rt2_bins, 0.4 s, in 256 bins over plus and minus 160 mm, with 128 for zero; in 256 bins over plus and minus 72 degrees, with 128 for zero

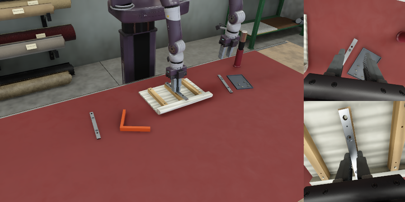R 469 -82 809, 9 1 -100, -2 100 1, 16. L 423 257 903, -14 0 -99, -1 100 0, 44. Base. Camera 1416 -736 1543, -72 39 -58, 47 88 1

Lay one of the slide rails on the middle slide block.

0 128 128 126 128 128 128 254 128 128 128 128 128 128 136 128 128 128
